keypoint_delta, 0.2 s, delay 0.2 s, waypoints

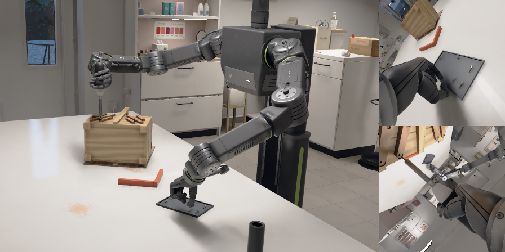R -326 320 1700, -40 15 -90, 91 15 -38, 0, tips 13 39 102, 17 47 104, 4 28 97, -11 39 103, -24 40 91. L 13 597 1326, 0 100 0, 57 0 -82, 3, tips 14 -28 90, 15 -51 92, 5 -37 62, -9 -34 55, -18 -33 50. Base. Camera 622, 1 26 97, 100 -4 0

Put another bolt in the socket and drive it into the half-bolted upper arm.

R499500501500500501500500501t497511495i500491497m500500500l501498500 L500500500498500504503500496t500500500i500500500m500500500r500500500l500500500 B500500500
